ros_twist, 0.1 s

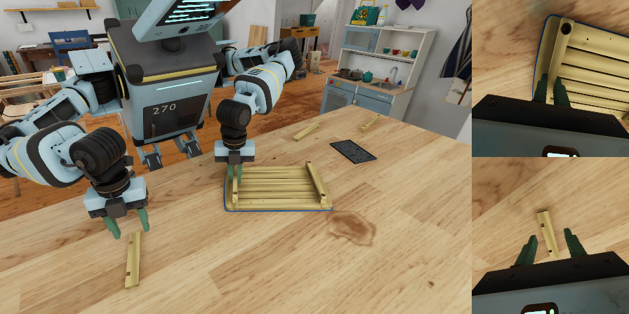R 566 -310 62, 5 3 -100, 30 95 4, 53. L 521 4 40, 2 -1 -100, 56 83 0, 13. Base. Camera 1020 -321 506, -70 46 -55, 56 83 -1

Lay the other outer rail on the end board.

right_twist: {linear: {x: 0.000, y: -0.010, z: -0.012}, angular: {x: -0.10, y: 0.01, z: 0.00}}
right_gripper: {position: 0.050}
left_twist: {linear: {x: 0.000, y: 0.000, z: 0.000}, angular: {x: 0.00, y: 0.00, z: 0.00}}
left_gripper: {position: 0.000}
cmd_vel: {linear: {x: 0.000, y: 0.000}, angular: {z: 0.00}}
